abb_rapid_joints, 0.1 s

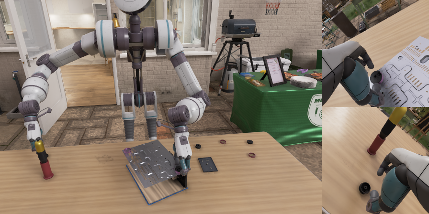R joints -37 61 22 107 70 -35 -13, 403 -588 58, 0 0 -100, 98 21 0, 29, tips 24 24 133, 24 92 135, 9 54 93. L joints 38 24 -32 96 13 -77 42, 741 157 117, 1 -4 -100, -99 -14 -1, 29, tips 24 -24 134, 25 -92 135, 9 -54 93. Torso joints 559. Base. Camera 1485 -25 782, -90 12 -42, 13 99 -1
T_ROB_R: MoveAbsJ [-36.5,61.4,22.1,106.6,70.2,-35.0,-12.6], vmax, fine, tool0;
T_ROB_R: g_MoveTo 28.5;
T_ROB_R: Set_thumb [24.2,24.3,133.3];
T_ROB_R: Set_index [24.4,92.3,134.9];
T_ROB_R: Set_middle [8.5,54.2,92.7];
T_ROB_L: MoveAbsJ [37.7,24.3,-32.3,96.1,13.3,-77.4,41.8], vmax, fine, tool0;
T_ROB_L: g_MoveTo 29.0;
T_ROB_L: Set_thumb [23.9,-23.8,133.7];
T_ROB_L: Set_index [24.7,-92.0,135.4];
T_ROB_L: Set_middle [8.7,-54.5,92.5];
Set_torso [558.7];
Set_base [0.0,0.0,0.0];

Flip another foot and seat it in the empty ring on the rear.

T_ROB_R: MoveAbsJ [-33.3,55.7,21.3,108.9,55.4,-38.6,3.1], vmax, fine, tool0;
T_ROB_R: g_MoveTo 28.6;
T_ROB_R: Set_thumb [24.3,23.7,134.1];
T_ROB_R: Set_index [23.9,93.0,134.9];
T_ROB_R: Set_middle [8.5,54.2,92.8];
T_ROB_L: g_MoveTo 29.7;
T_ROB_L: Set_thumb [23.9,-23.9,134.2];
T_ROB_L: Set_index [24.7,-92.1,135.4];
T_ROB_L: Set_middle [8.8,-54.5,92.2];
Set_base [0.1,-0.1,0.0];
